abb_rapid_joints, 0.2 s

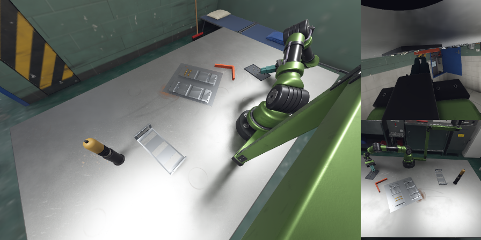R joints 60 71 -46 79 15 156 -47, 186 -390 40, 75 52 -41, -58 81 -3, 5. Camera 31 455 531, 39 -35 -85, -66 -75 0
MoveAbsJ [59.5,71.2,-46.2,79.4,15.1,156.4,-46.9], vmax, fine, tool0;
g_MoveTo 5.0;

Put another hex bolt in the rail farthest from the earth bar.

MoveAbsJ [54.2,68.3,-47.2,76.8,9.1,151.0,-46.6], vmax, fine, tool0;
g_MoveTo 0.0;
